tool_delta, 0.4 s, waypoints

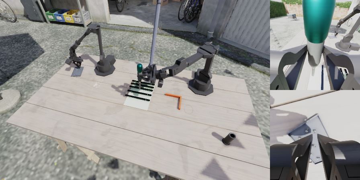R -604 885 1167, 0 100 0, 90 0 -43, 10. L 10 592 682, -95 25 17, 17 0 98, 29. Camera 1683, -2 73 68, 100 3 0

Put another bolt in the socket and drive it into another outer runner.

R500500522500500506500 L500500500500500500490
